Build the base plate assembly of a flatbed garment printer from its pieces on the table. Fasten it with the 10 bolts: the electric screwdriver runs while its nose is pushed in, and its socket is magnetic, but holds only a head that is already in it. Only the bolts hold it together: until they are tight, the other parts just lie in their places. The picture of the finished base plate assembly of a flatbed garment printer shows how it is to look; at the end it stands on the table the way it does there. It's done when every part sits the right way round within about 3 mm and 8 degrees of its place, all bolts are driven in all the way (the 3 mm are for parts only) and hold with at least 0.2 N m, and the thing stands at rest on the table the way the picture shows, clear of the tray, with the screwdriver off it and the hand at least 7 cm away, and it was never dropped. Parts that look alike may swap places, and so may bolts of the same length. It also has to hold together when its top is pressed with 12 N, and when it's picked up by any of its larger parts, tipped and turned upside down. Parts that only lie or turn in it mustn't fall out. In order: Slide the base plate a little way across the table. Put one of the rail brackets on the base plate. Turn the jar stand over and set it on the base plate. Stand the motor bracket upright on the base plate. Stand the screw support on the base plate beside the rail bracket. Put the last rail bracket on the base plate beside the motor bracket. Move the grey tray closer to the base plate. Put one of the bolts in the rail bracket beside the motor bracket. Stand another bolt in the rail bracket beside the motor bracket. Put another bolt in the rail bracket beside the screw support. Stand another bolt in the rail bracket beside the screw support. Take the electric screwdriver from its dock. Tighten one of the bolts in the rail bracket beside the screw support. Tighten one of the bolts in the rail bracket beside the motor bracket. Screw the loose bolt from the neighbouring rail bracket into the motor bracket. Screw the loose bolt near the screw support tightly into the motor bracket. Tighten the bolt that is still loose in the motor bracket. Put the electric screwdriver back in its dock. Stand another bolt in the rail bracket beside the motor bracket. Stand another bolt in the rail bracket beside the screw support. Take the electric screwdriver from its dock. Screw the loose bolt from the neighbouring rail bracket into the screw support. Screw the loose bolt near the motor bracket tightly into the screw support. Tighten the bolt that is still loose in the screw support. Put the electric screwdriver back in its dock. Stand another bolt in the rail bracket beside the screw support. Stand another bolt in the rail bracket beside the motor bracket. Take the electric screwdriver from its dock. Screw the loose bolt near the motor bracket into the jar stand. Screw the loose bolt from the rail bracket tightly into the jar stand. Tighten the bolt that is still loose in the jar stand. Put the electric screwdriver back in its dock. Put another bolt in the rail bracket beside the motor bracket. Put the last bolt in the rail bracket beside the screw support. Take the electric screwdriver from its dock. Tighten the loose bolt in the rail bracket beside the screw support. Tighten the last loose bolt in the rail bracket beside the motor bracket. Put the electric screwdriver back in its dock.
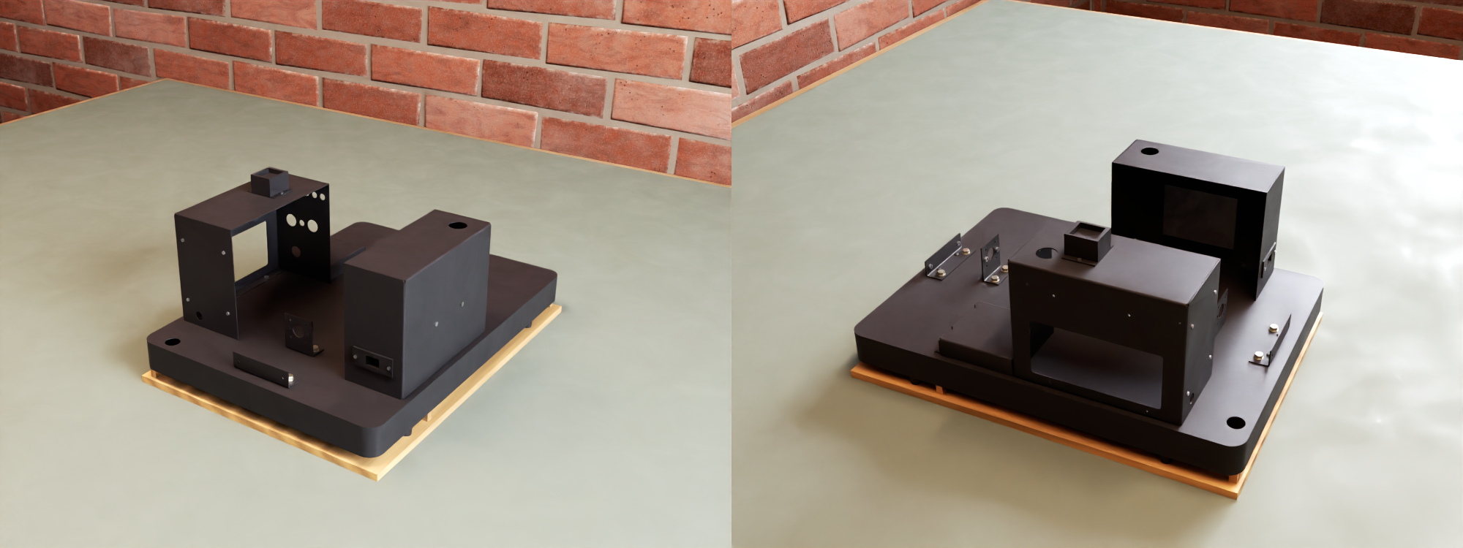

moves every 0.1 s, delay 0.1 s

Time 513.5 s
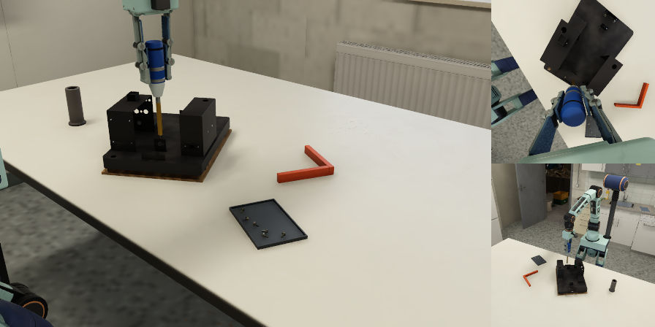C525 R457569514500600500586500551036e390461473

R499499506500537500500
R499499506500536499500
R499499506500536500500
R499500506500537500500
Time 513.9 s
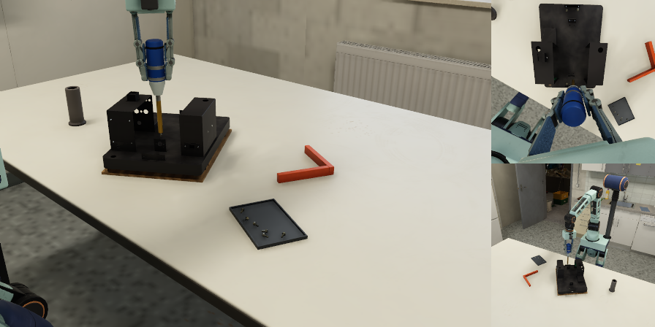C525 R457569517500600500599500490036e390462475

R499500505500537500500
R498499504500536500500e496500507
R499498503500536500500
R499498504500537500500
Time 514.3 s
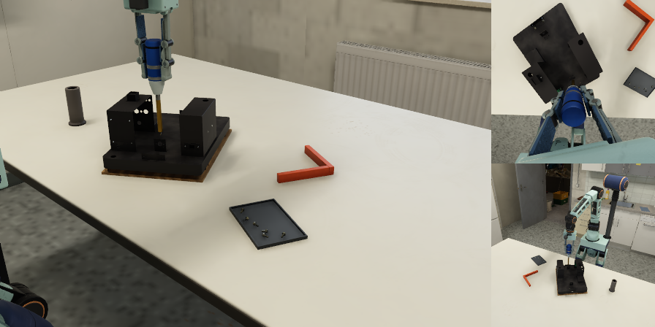C525 R457570519500600500579500438036e389462478

R499499503500536500500
R498499503500536500500
R498499502500536500500
R498499502500536500500
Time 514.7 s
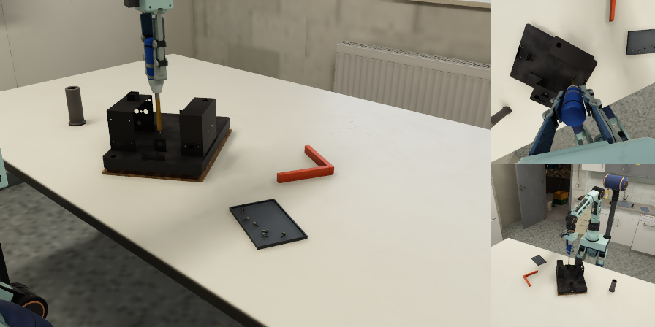C525 R456570521500600500541500409036e388462480

R497499502500535500500
R497499502500530500500
R497499502500523500500
R498500501500515500500
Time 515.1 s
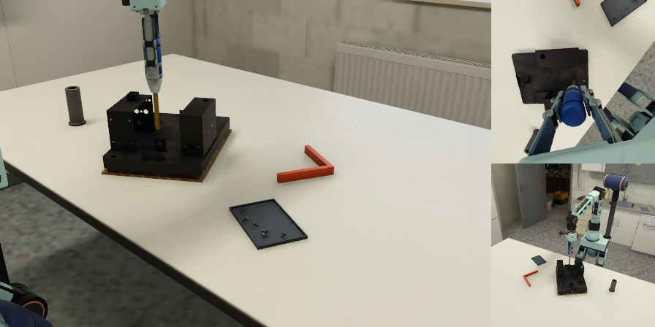C525 R455570521500600500493500400036e386462481

R499500500500508500500
hold
R500499500500501500500
hold
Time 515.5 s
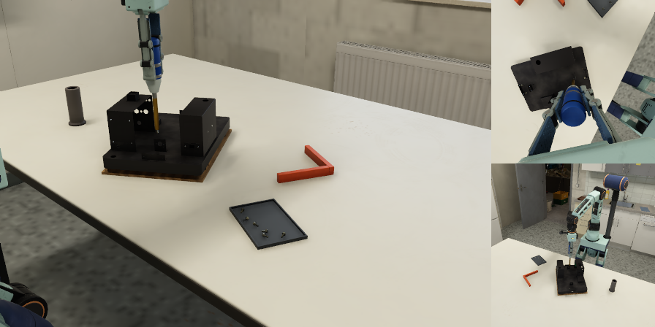C525 R455570522500600500483500402036e386462481

hold
hold
hold
hold
hold
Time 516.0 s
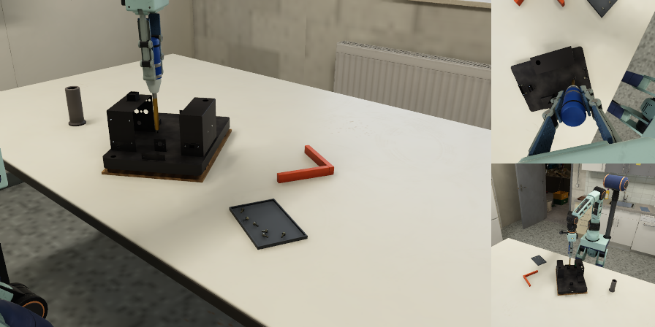C525 R455570522500600500482500402036e386462481

hold
R499501500
R499505499
R499510498
R499515498
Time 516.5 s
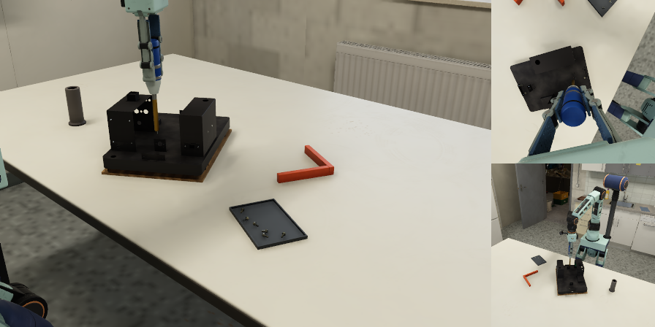C525 R454572521500600500482500402036e387463482

R500516499
R500514499
R500508499
R500504499
